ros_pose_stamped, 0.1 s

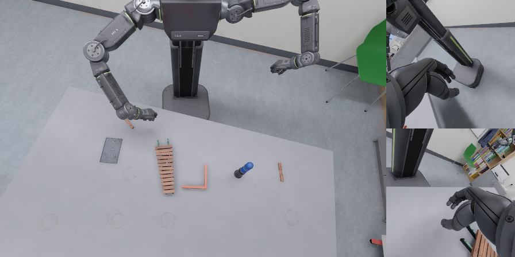R 442 -246 82, -1 0 -100, -36 93 1, 33, tips 12 17 104, 20 62 105, 5 63 105, -8 34 55, -18 33 50. L 253 496 229, 0 1 -100, 55 84 1, 21, tips 12 -22 105, 20 -56 105, 5 -56 105, -8 -34 56, -18 -33 50. Base. Camera 975 -82 1137, -39 7 -92, 7 100 5
right_pose: {position: {x: 0.4416, y: -0.2462, z: 0.0820}, orientation: {x: 0.183, y: -0.983, z: -0.003, w: 0.003}}
right_gripper: {position: 0.0332}
right_thumb: {thumb_x: 0.0120, thumb_y: 0.0167, thumb_z: 0.1040}
right_index: {index_x: 0.0203, index_y: 0.0623, index_z: 0.1053}
right_middle: {middle_x: 0.0053, middle_y: 0.0629, middle_z: 0.1055}
right_ring: {ring_x: -0.0081, ring_y: 0.0338, ring_z: 0.0551}
right_little: {little_x: -0.0182, little_y: 0.0329, little_z: 0.0500}
left_pose: {position: {x: 0.2535, y: 0.4957, z: 0.2295}, orientation: {x: -0.287, y: -0.958, z: -0.004, w: 0.000}}
left_gripper: {position: 0.0212}
left_thumb: {thumb_x: 0.0122, thumb_y: -0.0223, thumb_z: 0.1048}
left_index: {index_x: 0.0198, index_y: -0.0560, index_z: 0.1049}
left_middle: {middle_x: 0.0048, middle_y: -0.0562, middle_z: 0.1052}
left_ring: {ring_x: -0.0083, ring_y: -0.0338, ring_z: 0.0555}
left_little: {little_x: -0.0179, little_y: -0.0329, little_z: 0.0500}
base: {forward: 0.0000, left: 0.0000, turn_left: 0.000}

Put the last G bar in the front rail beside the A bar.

right_pose: {position: {x: 0.4415, y: -0.2464, z: 0.0820}, orientation: {x: 0.183, y: -0.983, z: -0.002, w: 0.003}}
right_gripper: {position: 0.0330}
right_thumb: {thumb_x: 0.0122, thumb_y: 0.0168, thumb_z: 0.1041}
right_middle: {middle_x: 0.0053, middle_y: 0.0630, middle_z: 0.1054}
right_little: {little_x: -0.0181, little_y: 0.0325, little_z: 0.0493}
left_pose: {position: {x: 0.2534, y: 0.4954, z: 0.2298}, orientation: {x: -0.287, y: -0.958, z: -0.003, w: 0.001}}
left_gripper: {position: 0.0211}
left_thumb: {thumb_x: 0.0124, thumb_y: -0.0223, thumb_z: 0.1048}
left_middle: {middle_x: 0.0048, middle_y: -0.0566, middle_z: 0.1049}
left_ring: {ring_x: -0.0083, ring_y: -0.0336, ring_z: 0.0548}
left_little: {little_x: -0.0179, little_y: -0.0331, little_z: 0.0493}
base: {forward: -0.0166, left: -0.0556, turn_left: 0.067}
